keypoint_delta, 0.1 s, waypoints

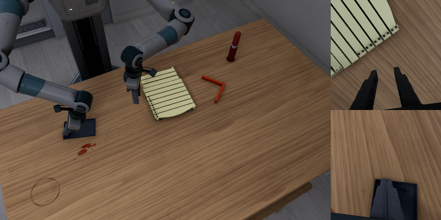R -443 1111 634, -50 87 -6, -12 0 99, 0. L -114 1017 770, 0 100 -1, -11 -1 -99, 36. Base. Camera 1133, 2 82 57, 100 -2 0

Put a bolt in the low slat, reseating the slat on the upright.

R500500500501500496500500505 L464491520509501502490500502 B500499500
